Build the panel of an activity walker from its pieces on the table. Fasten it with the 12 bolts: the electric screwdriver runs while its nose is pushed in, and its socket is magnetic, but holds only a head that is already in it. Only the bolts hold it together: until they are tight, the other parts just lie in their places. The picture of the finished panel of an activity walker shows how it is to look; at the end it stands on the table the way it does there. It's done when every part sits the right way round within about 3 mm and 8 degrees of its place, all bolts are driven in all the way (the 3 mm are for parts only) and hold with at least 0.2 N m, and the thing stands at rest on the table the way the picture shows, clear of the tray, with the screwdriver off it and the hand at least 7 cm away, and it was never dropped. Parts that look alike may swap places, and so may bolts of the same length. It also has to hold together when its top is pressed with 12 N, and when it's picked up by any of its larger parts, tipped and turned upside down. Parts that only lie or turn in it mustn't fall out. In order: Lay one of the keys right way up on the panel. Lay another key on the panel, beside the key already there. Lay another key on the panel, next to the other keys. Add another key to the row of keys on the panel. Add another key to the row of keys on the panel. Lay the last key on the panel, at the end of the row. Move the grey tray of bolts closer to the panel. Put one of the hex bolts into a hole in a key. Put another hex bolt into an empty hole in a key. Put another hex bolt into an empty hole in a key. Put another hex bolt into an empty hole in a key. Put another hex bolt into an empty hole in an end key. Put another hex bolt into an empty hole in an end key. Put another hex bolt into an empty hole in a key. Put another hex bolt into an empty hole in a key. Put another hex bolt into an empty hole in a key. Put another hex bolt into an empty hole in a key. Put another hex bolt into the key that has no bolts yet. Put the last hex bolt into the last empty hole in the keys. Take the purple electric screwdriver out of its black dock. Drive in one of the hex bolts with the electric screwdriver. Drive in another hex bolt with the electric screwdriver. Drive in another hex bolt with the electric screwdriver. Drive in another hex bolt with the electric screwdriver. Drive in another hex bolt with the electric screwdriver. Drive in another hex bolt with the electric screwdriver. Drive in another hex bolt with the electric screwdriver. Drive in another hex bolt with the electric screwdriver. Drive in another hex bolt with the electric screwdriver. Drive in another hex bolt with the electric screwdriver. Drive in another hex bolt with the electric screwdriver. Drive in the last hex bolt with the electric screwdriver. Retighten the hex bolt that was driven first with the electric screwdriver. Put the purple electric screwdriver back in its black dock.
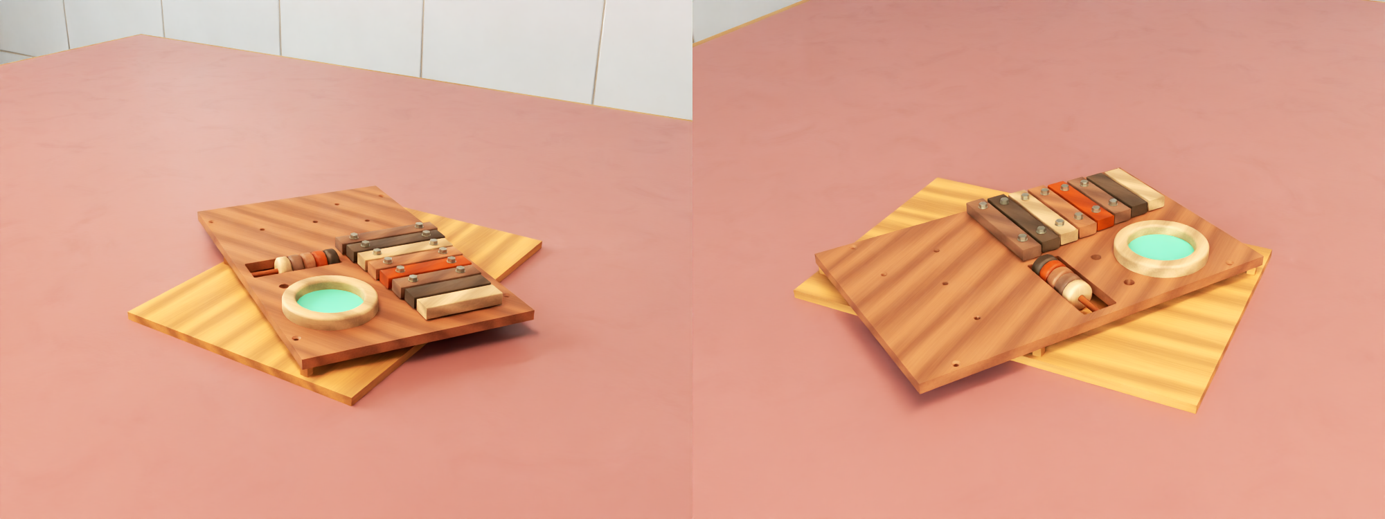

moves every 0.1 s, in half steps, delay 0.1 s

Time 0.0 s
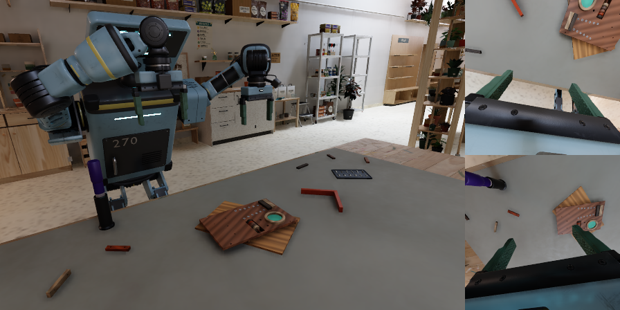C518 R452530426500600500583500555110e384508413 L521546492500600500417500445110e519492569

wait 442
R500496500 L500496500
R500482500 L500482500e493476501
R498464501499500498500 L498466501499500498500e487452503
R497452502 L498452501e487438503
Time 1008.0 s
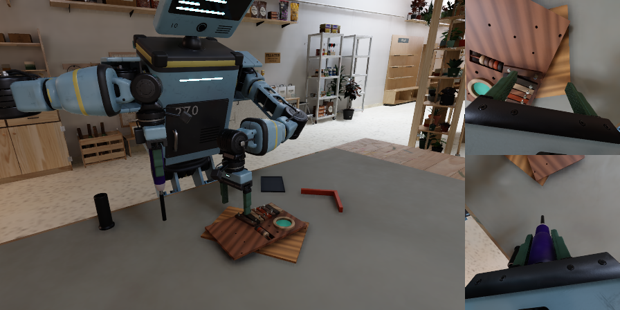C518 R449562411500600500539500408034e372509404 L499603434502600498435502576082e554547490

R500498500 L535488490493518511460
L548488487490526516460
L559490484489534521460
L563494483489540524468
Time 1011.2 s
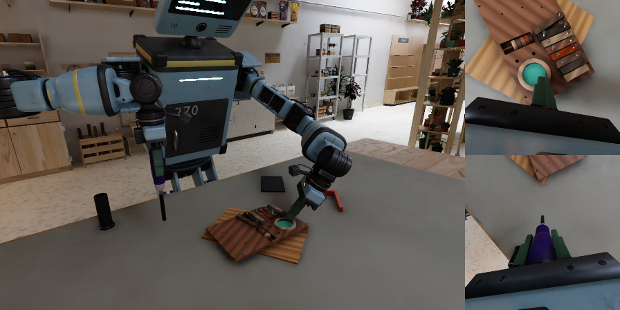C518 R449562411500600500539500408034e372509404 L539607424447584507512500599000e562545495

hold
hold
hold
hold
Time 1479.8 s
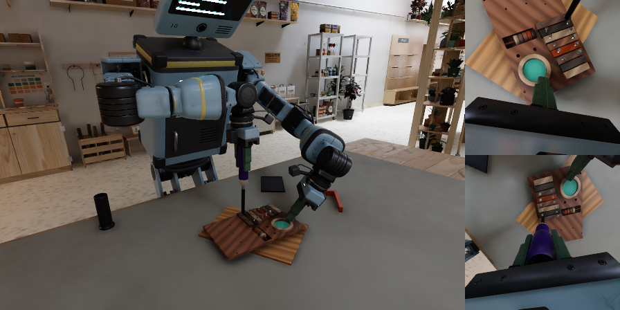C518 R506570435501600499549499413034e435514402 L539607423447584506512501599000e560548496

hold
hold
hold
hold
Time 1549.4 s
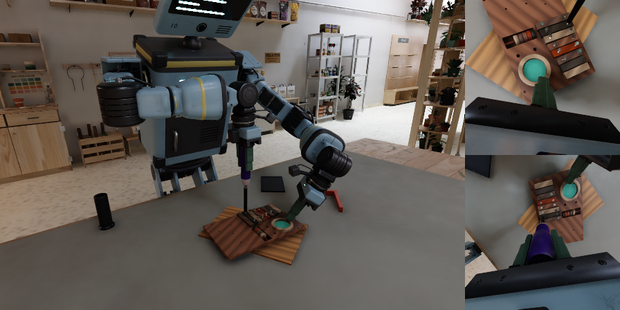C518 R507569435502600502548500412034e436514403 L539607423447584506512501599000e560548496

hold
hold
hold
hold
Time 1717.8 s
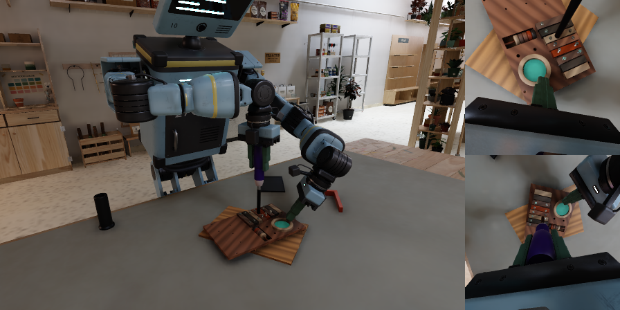C518 R517568429501600503581500441034e442513406 L539607423447584506512501599000e560548496

hold
hold
hold
hold
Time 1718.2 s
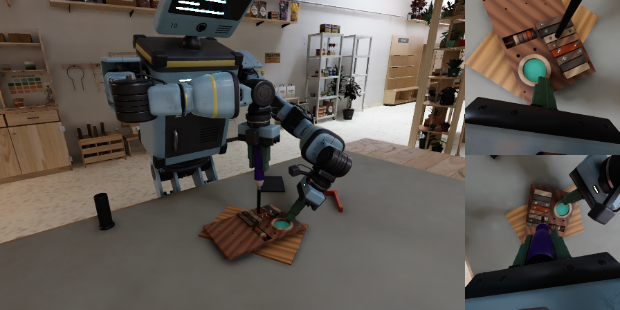C518 R517568429501600503581500441034e442513406 L539607423447584506512501599000e560548496

hold
hold
hold
hold
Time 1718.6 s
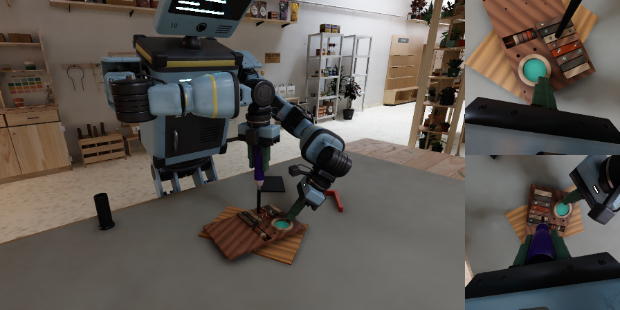C518 R517568429501600503581500441034e442513406 L539607423447584506512501599000e560548496

hold
hold
hold
hold
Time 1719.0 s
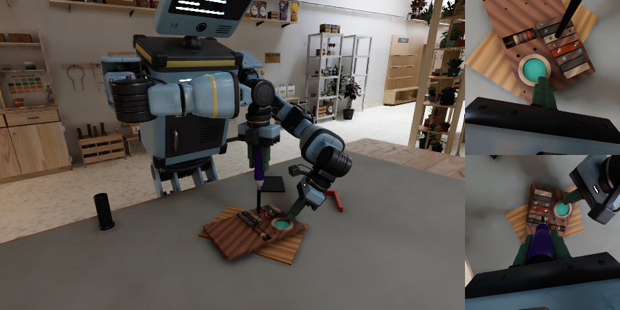C518 R517568429501600503581500441034e442513406 L539607423447584506512501599000e560548496

hold
hold
hold
hold
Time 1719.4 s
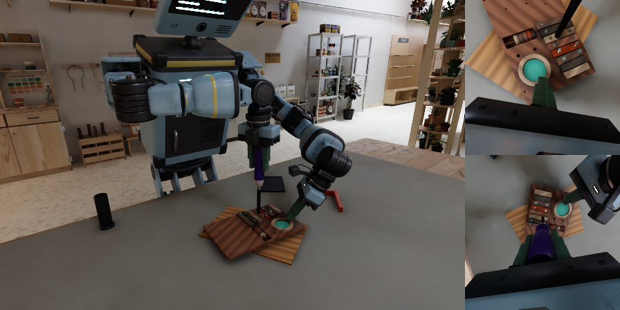C518 R517568429501600503581500441034e442513406 L539607423447584506512501599000e560548496

R504500499
R509500498
R515500496
R515502496
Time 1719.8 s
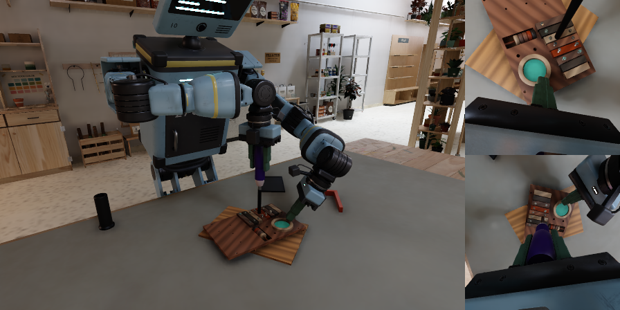C518 R518568429501600503581501441034e443513406 L539607423447584506512501599000e560548496

R510502497
R506504498
hold
R500502500
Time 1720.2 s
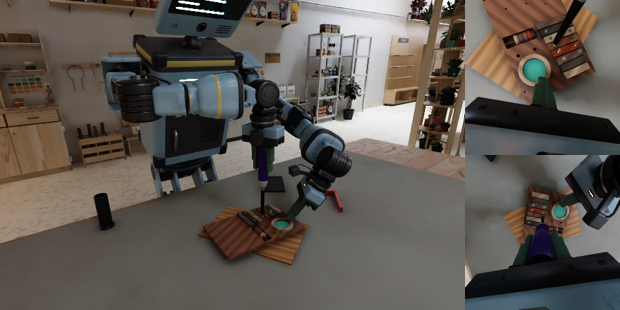C518 R520569428501600503581501441034e445513407 L539607423447584506512501599000e560548496

hold
R502502499
R502500499
hold
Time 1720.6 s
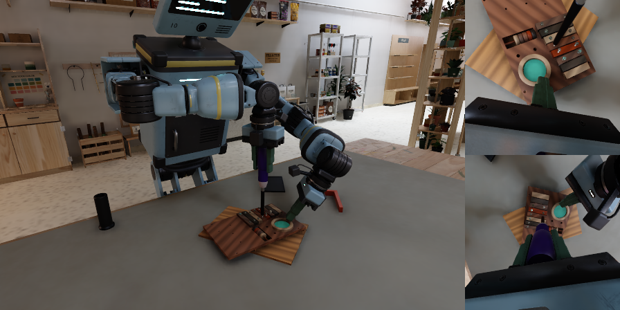C518 R520569428501600503581500441034e445514407 L539607423447584506512501599000e560548496

hold
hold
hold
hold
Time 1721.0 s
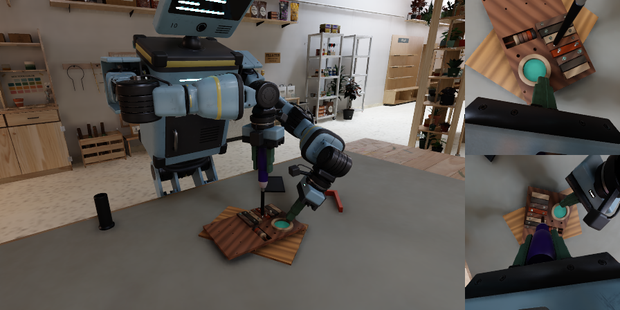C518 R520569429501600503581500441034e445514407 L539607423447584506512501599000e560548496

hold
hold
hold
hold
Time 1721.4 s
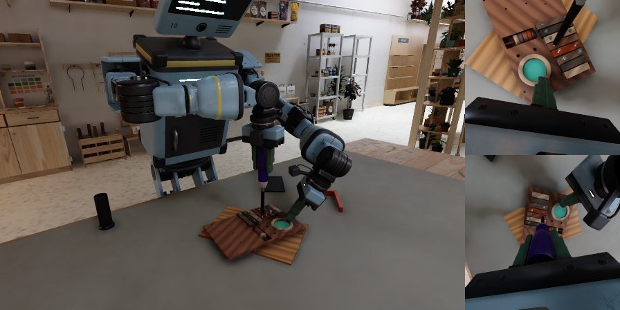C518 R520569429501600503581500441034e445514407 L539607423447584506512501599000e560548496

hold
hold
hold
hold
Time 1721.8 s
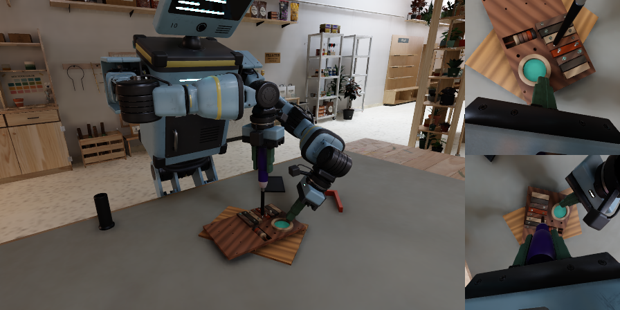C518 R520569429501600503581500441034e445514407 L539607423447584506512501599000e560548496

hold
hold
hold
hold
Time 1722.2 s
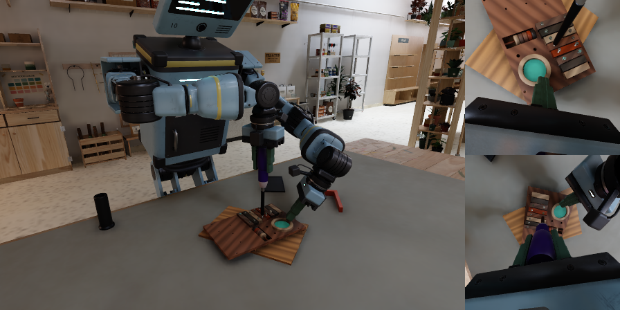C518 R520569429501600503581500441034e445514407 L539607423447584506512501599000e560548496

hold
hold
hold
hold
